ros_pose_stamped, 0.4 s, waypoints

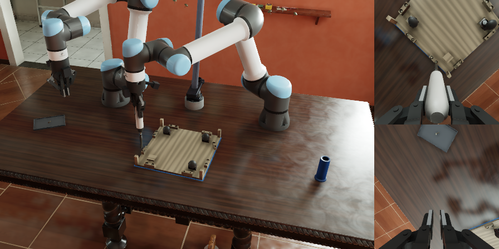R 465 -449 276, 0 0 -100, -87 50 0, 11. L 473 -123 232, 0 1 -100, 75 66 1, 29. Camera 1724 401 1075, -80 -20 -56, -25 97 1
right_pose: {position: {x: 0.4651, y: -0.4489, z: 0.2763}, orientation: {x: -0.501, y: 0.866, z: -0.002, w: 0.001}}
right_gripper: {position: 0.0112}
left_pose: {position: {x: 0.4735, y: -0.1228, z: 0.2321}, orientation: {x: -0.413, y: -0.911, z: -0.005, w: 0.003}}
left_gripper: {position: 0.0295}

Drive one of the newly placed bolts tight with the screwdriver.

right_pose: {position: {x: 0.4651, y: -0.4489, z: 0.2764}, orientation: {x: -0.501, y: 0.865, z: -0.002, w: 0.001}}
left_pose: {position: {x: 0.4743, y: -0.1240, z: 0.2294}, orientation: {x: -0.413, y: -0.911, z: 0.001, w: 0.001}}
left_gripper: {position: 0.0002}
